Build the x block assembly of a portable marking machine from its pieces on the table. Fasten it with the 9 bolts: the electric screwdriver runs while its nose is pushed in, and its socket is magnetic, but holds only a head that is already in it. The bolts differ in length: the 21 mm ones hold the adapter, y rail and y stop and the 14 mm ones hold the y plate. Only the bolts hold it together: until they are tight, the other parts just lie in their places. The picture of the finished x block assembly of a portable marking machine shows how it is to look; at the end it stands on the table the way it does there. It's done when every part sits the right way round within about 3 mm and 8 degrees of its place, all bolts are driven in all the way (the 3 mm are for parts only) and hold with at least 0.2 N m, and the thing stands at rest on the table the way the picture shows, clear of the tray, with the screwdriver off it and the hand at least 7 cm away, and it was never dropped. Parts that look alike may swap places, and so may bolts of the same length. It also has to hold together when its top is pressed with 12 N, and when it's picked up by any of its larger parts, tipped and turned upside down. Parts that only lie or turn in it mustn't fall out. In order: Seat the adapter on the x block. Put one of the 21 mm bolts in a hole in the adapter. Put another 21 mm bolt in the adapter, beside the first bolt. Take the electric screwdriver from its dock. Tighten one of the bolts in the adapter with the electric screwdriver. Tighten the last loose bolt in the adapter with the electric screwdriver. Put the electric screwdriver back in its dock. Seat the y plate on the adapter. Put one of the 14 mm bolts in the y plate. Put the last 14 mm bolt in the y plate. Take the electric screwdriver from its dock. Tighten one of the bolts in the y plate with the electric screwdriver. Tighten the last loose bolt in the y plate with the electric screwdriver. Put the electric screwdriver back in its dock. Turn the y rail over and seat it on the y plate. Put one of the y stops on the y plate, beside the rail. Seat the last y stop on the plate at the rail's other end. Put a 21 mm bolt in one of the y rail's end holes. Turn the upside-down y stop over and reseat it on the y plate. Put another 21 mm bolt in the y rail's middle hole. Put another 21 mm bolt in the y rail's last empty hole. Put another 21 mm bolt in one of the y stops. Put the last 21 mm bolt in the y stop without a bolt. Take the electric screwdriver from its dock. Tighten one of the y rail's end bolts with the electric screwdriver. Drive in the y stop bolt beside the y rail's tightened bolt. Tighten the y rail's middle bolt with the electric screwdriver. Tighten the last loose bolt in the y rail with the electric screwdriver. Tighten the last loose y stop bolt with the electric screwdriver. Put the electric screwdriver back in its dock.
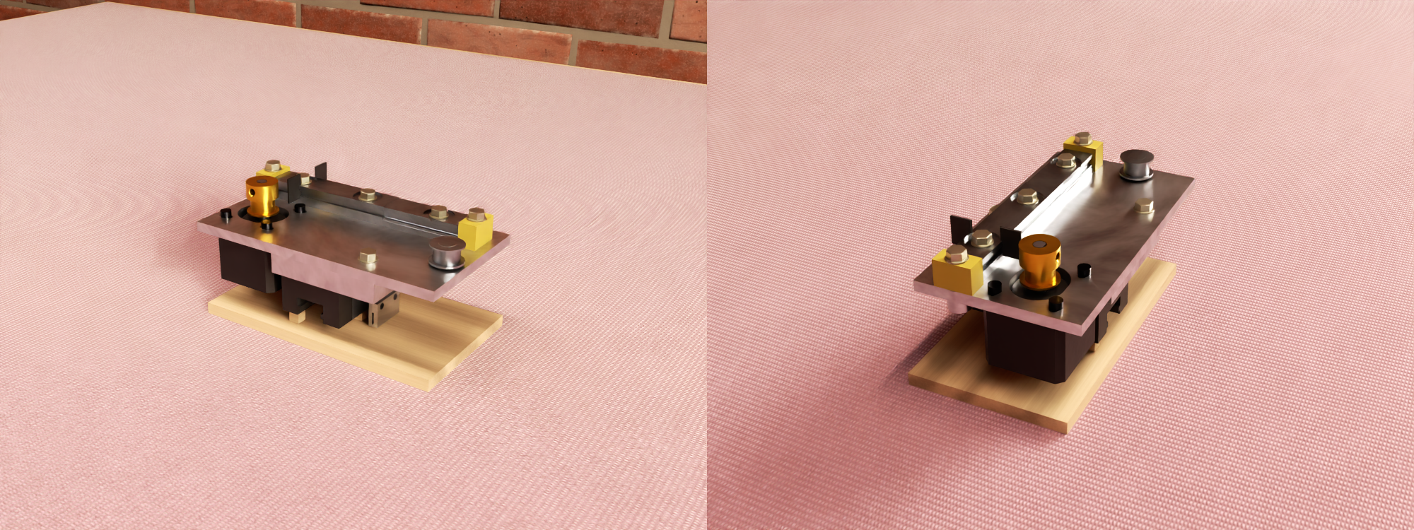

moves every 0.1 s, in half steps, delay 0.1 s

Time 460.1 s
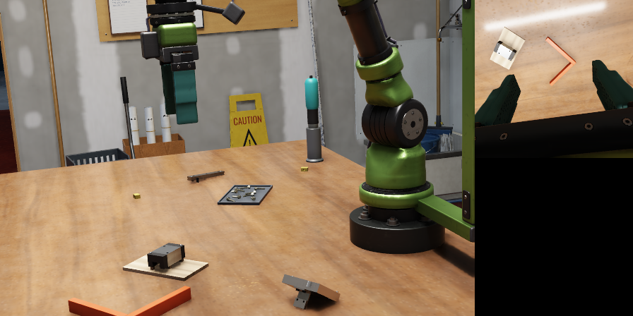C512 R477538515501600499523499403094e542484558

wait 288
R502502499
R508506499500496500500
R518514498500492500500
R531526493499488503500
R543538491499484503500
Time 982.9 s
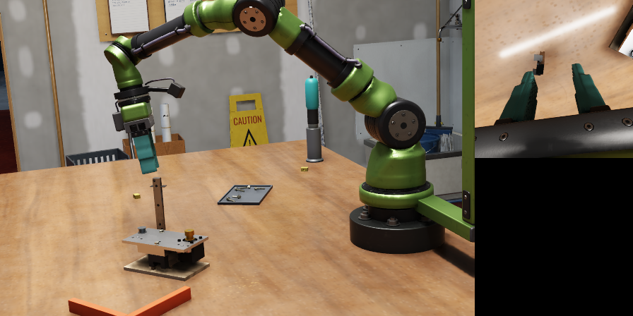C512 R453577604514598488498488401046e509503570

R505506519466562495500
R506508521466562493500
R506510521464560489500
R507512521463560486500
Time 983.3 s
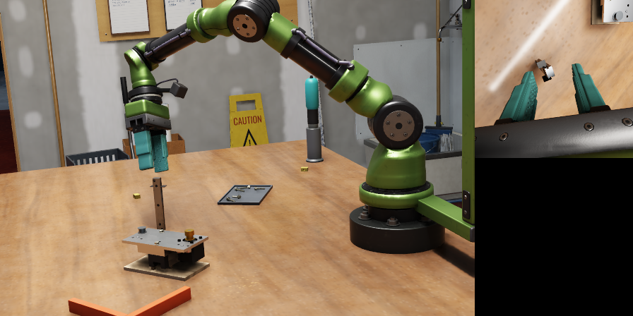C512 R454579609506591459454466418046e507506580

R507512521462558484500
R509514520461554480500e487534547
R509518518460552476500
R506520517459550474500
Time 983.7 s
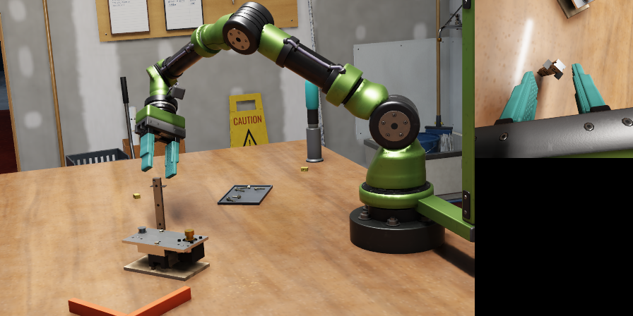C512 R456581613495576435421457456046e505512591

R506520517456546471500
R504520518453544470500
R504524516452540468500
R504526511452536466500e506548557
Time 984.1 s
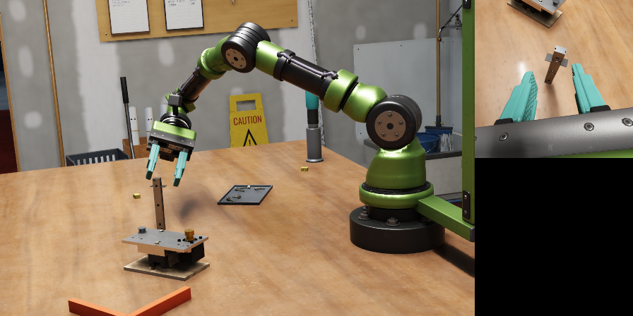C512 R457586617484553417405469499046e503521603

R503526509457532469500e514540557
R503524509463526473500e519532553
R502518506472518480500
R501510504481510488500e511518524
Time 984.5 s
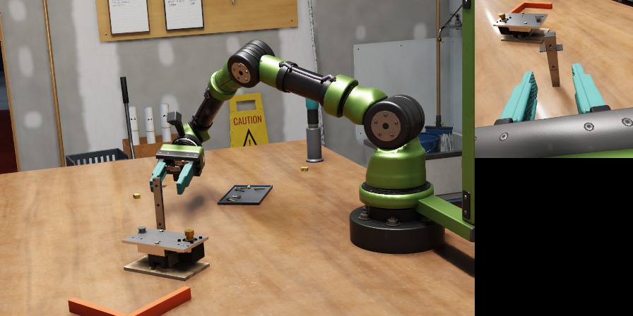C512 R458591619474530408403494525046e506530615

R501504502492506495500
R500502500497502499500
hold
hold
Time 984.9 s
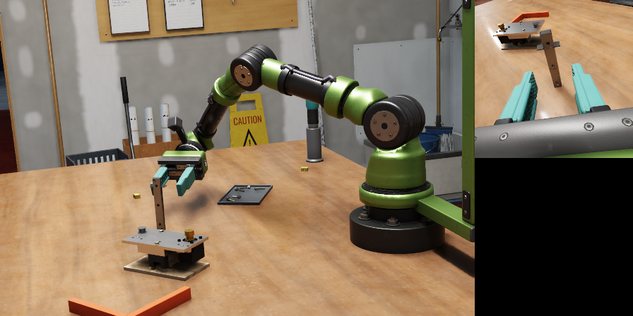C512 R458592619472525407404500529046e507532618

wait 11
R499502498
R498506494
R497514486
R497522480
